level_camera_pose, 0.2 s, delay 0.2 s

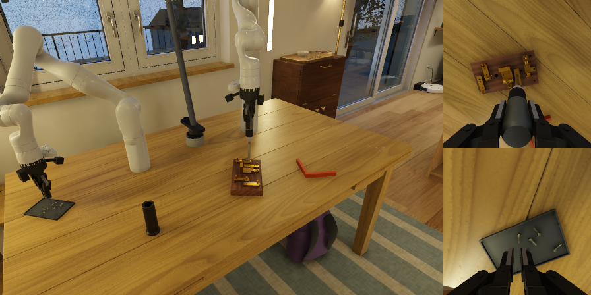R -678 621 828, 1 100 0, 80 -1 -60, 10. L 98 443 1019, 1 100 -1, 28 1 96, 31. Camera 687, -1 48 88, 100 3 0
R330655457501600500580499440010 L525611505501600499528501596031

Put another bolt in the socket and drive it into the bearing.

R331659457502600499580498440010 L525611505501600499528501596000
